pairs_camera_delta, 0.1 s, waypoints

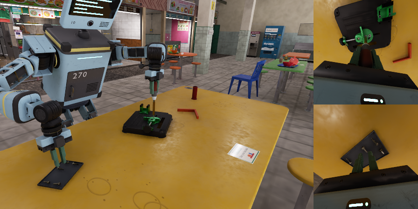R -381 225 762, 8 96 27, 60 -26 76, 16. L -15 -76 1097, -3 94 35, 62 -25 74, 30. Base. Camera 529, 3 -94 -35

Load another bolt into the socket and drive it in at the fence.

R: rotation rx=+0.4 ry=+0.8 rz=+0.2 | L: rotation rx=-0.2 ry=+0.1 rz=+0.1 grip=-29 | base forward=+0 left=+0 turn_left=+0.0
